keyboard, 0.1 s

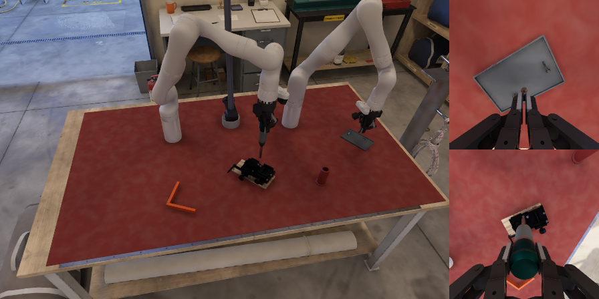R 162 802 928, 1 100 0, 50 0 -87, 33. L 721 1024 1159, -2 100 0, -21 -1 98, 3. Camera 1093, 0 71 70, 100 0 0

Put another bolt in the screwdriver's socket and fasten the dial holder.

R> d9 r14 w5 x33 L> a18 r5 s9 i1 e1 j3 x1
